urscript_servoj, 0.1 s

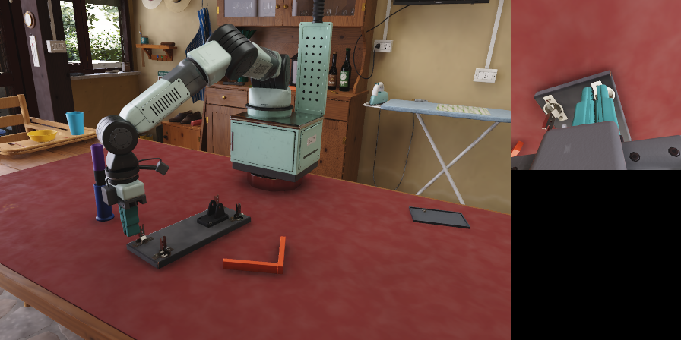R joints -17 75 -40 65 48 58 -11, 604 -54 824, -5 2 -100, -30 -96 0, 6. Camera 1125 572 1240, -82 -47 -33, -51 86 2
servoj([-0.2900, 1.3021, -0.6926, 1.1414, 0.8340, 1.0165, -0.1881])
rq_move(240)

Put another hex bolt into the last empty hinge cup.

servoj([-0.2851, 1.3166, -0.6846, 1.1349, 0.8375, 1.0029, -0.1905])
rq_move(255)
